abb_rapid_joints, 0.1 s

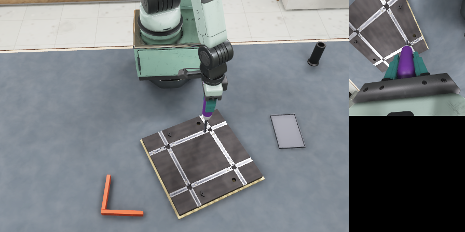R joints -19 26 7 131 -7 23 -61, 323 116 188, 0 0 -100, -100 -4 0, 34. Camera 1001 -31 1071, -58 3 -81, 5 100 0
MoveAbsJ [-18.6,25.6,6.7,131.1,-7.2,23.4,-61.0], vmax, fine, tool0;
g_MoveTo 34.1;

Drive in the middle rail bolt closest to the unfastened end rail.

MoveAbsJ [-18.8,26.4,6.4,131.1,-7.5,22.7,-60.8], vmax, fine, tool0;
g_MoveTo 24.5;
